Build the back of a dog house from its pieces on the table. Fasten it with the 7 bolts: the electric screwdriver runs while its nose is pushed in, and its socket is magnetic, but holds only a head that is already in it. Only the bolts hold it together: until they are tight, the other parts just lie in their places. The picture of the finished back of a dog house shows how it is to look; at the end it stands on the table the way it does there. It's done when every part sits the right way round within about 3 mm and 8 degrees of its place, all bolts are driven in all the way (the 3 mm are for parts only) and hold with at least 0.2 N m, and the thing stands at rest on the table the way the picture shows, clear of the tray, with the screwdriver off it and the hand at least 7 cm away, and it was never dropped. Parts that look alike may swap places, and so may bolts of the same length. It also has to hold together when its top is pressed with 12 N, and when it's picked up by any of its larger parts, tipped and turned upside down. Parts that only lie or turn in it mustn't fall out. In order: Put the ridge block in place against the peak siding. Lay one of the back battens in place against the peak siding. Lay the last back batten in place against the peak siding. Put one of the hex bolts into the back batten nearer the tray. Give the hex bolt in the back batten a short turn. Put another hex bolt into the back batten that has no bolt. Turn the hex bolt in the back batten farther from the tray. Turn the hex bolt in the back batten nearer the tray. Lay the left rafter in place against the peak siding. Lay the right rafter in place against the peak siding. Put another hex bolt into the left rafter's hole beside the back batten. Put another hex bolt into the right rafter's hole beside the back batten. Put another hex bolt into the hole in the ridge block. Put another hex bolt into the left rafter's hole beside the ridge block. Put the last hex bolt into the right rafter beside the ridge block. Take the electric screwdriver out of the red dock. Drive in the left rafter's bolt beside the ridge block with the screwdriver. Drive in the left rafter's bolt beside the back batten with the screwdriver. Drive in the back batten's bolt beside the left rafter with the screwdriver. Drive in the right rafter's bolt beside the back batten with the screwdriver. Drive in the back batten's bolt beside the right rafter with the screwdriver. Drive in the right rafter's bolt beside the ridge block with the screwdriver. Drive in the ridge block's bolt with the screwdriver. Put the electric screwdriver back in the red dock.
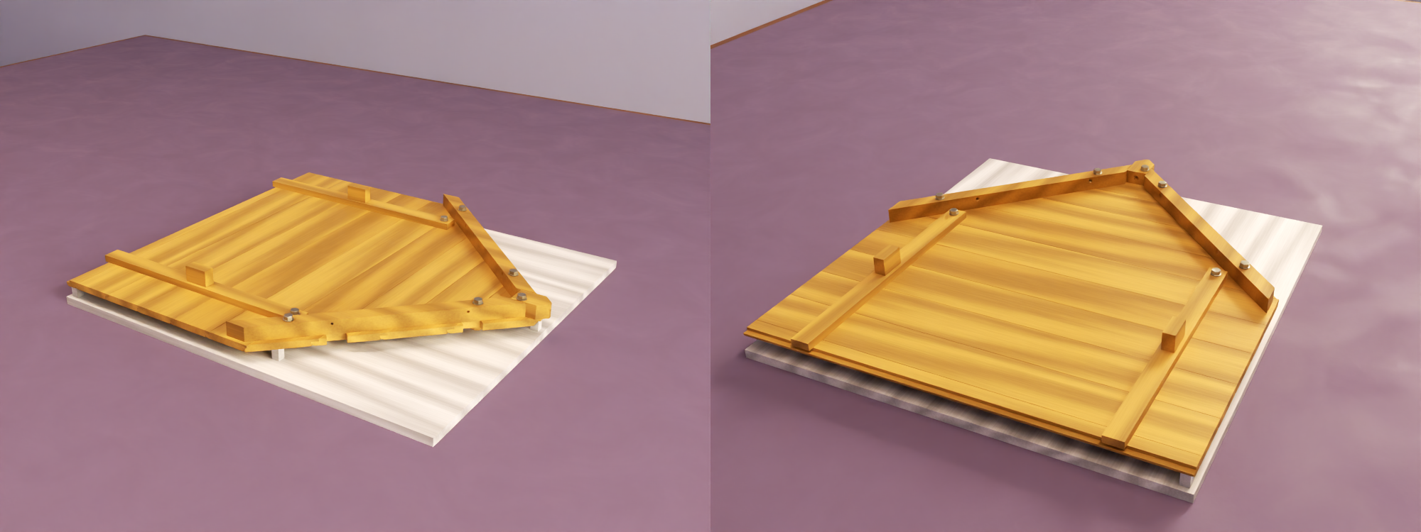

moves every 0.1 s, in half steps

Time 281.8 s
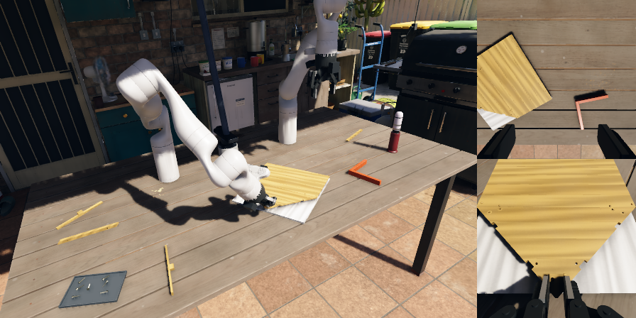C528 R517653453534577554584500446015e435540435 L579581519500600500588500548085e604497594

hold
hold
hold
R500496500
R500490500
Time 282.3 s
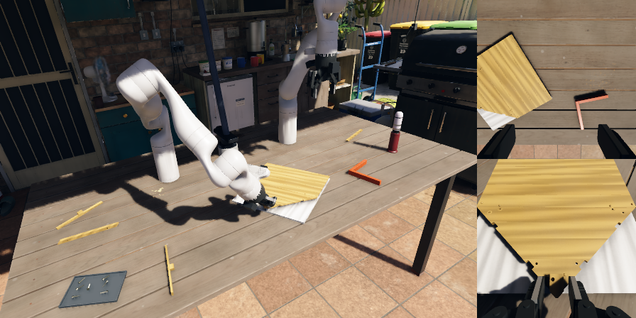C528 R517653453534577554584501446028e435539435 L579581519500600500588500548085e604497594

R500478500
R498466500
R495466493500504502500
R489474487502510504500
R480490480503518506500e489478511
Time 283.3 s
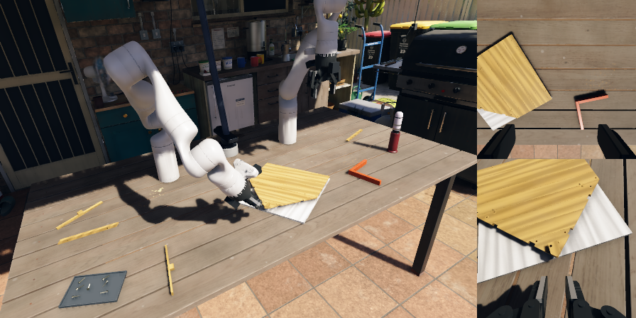C528 R507647441540581544562511422021e428528441 L579581519500600500588500548085e604497594

R462500458501534514500
R460502460502534514500
R460502458501536514500
R459504455501536514500
R462502458501536514500
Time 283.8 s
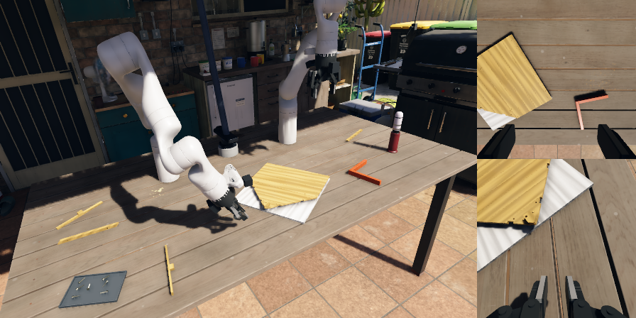C528 R496647429541586531531519407020e424522446 L579581519500600500588500548085e604497594

R460502458501536514500
R460502460501534514500
R460504460502534514500
R462504460502534514500
R462502458501536514500
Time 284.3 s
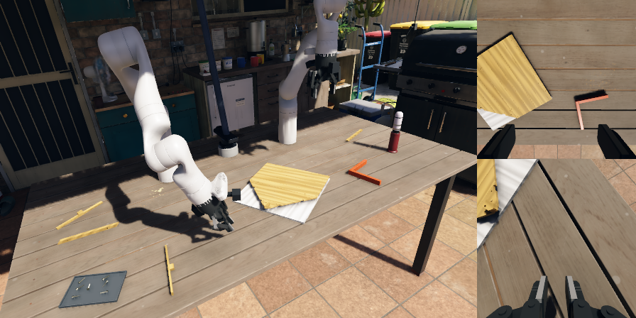C528 R486648418538590521500522403020e425519449 L579581519500600500588500548085e604497594

R460502458501536514500
R460502460501536514500
R460502458501534514500
R460502458502534514500
R458502457502536516500
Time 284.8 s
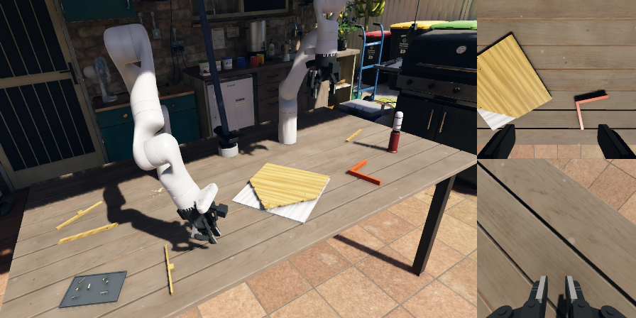C528 R475649406532594510465521409020e428517451 L579581519500600500588500548085e604497594

R460502460500536516500
R462502460501534514500
R459502455501534514500
R460504458502534514500
R462504460501536514500
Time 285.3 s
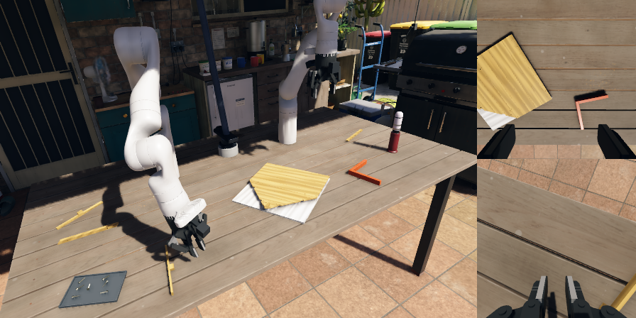C528 R462650394520598503432516428021e434519451 L579581519500600500588500548085e604497594

R460502460500536516500
R458502459502536516500
R460502460502534514500
R458504459501534514500
R464508464501532514500
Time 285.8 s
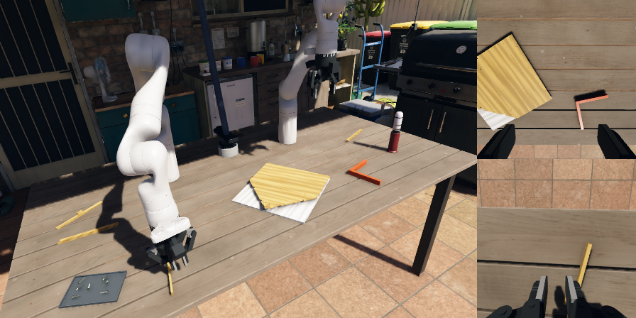C528 R450651383507600500411506455021e441524449 L579581519500600500588500548085e604497594

R469510467501528512500e530530485
R476516475501520508500
R486520484499512506500
R491520493500506504500
R498518498
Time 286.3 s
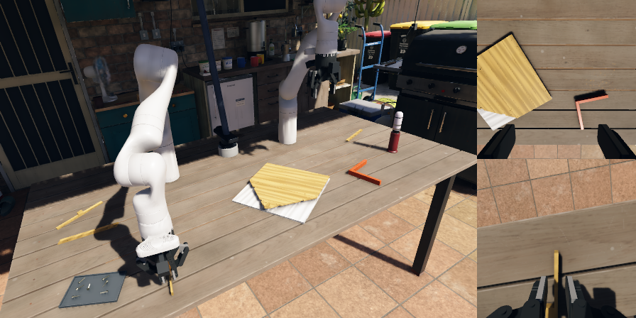C528 R444655377499600500404499471020e445530445 L579581519500600500588500548085e604497594

R500512500
R500506500
hold
hold
R500500500
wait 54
R500502500
R500504500
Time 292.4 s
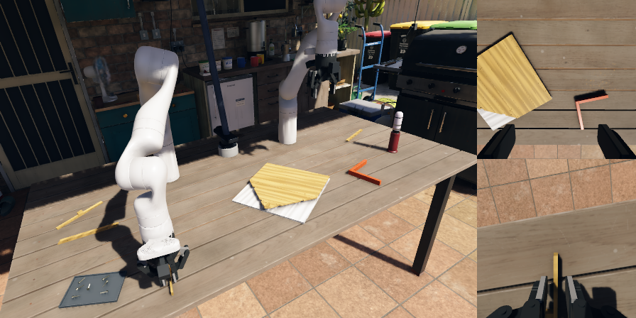C528 R444656377499600500404499471021e445531444 L579581519500600500588500548085e604497594

R502510500
R502514500500502500500
R502514500
R500512500
R500510500
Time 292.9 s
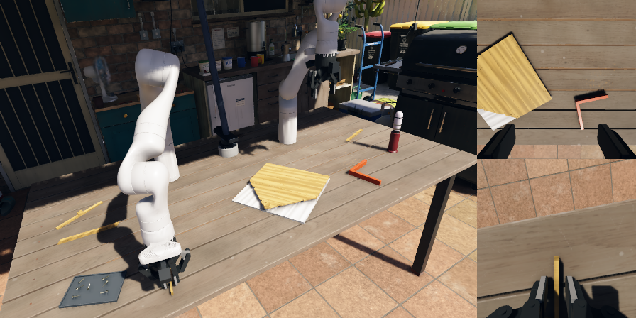C528 R444659377499600500404499471021e446533443 L579581519500600500588500548085e604497594

hold
hold
R500498500500500500480
hold
hold
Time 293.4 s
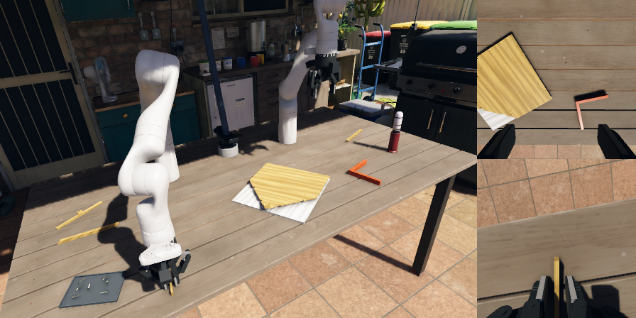C528 R444660377499600500404499471020e446533443 L579581519500600500588500548085e604497594

hold
hold
hold
hold
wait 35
R500498500 L500500500500500500460
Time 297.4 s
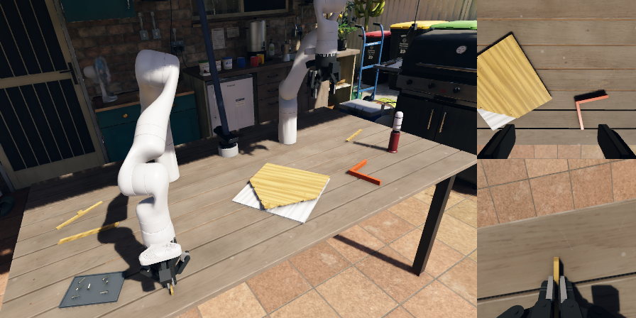C528 R444660377499600500404499471004e446533443 L579581519500600500588500548085e604497594

R500494498 L498498498498498500460
R500484498 L497494492496494500460
R500468500 L494488485492490499460
R504456504500500496500 L490482477488484499481
R511456513501500492500 L485476466482476500500
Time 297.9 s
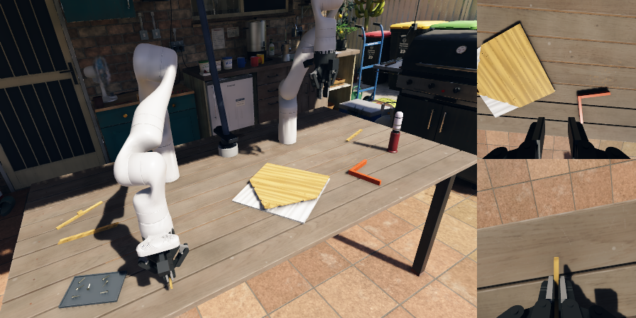C528 R445653377501600500404501471004e445530445 L577578515501600493583503556026e601496596

R519464526499500486500 L482470460480472500500
R532470540498500478500 L480470458478470502500
R541470551497502472500 L478470457477470504500
R548470559498502466500 L478472459477468506500
R550468564498502462500 L476472459477468508500
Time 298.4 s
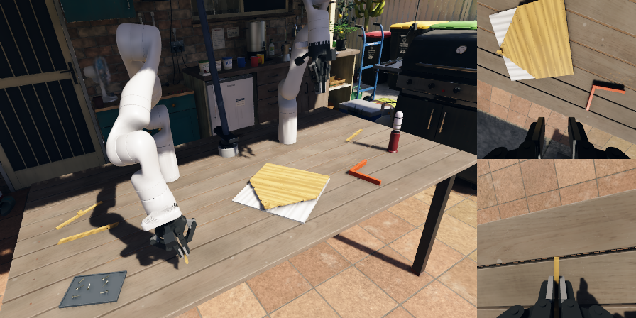C528 R455645390525597498407523472004e434517453 L572570504504597474563518576026e590491601

R549466566498502462500 L474474461479468508500
R549466566498502462500 L472476461481470510500
R550468564498500462500e433472523 L472478461481470512500
R550470564498500462500 L474480459480470514500
R551470566498502460500 L470480459480470514500
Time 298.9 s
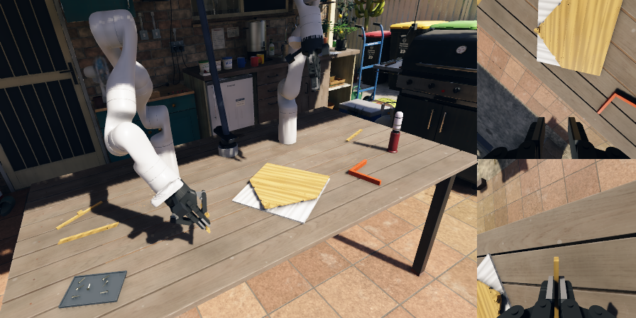C528 R470636408556583495420553472004e417508461 L564564493503591458536538585026e580489604

R548468563498502462500 L468482458480470516500
R546470561498502462500e412508497 L468484460482472518500
R542472555500500466500e407518490 L470488461484472518500
R536478544499500472500 L468490458486472519500
R529478533498500478500 L468492458486472521500
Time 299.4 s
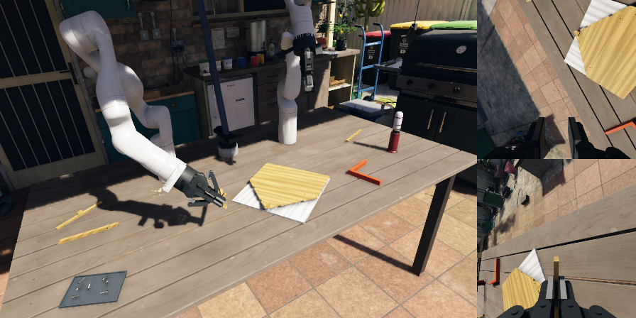C528 R481629422577563493438573472004e397509461 L556560483502585447505553585026e570487603

R522480522499500486500 L470492457486472523500
R519482514501500492500 L468494456488474523500
R517480510 L467496454487474525500
R515482510 L469500454489474527500
R513484507 L469504454491474527500
